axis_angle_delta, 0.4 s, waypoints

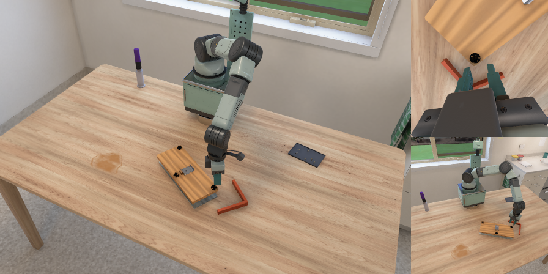R 483 239 100, -2 2 -100, -87 -49 0, 30. Camera 1369 608 1160, -68 -32 -66, -44 90 1

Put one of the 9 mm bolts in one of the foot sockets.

position: -12.6 7.4 3.8; rotation: 0.70 0.49 0.52 20.8; gripper: 2.6
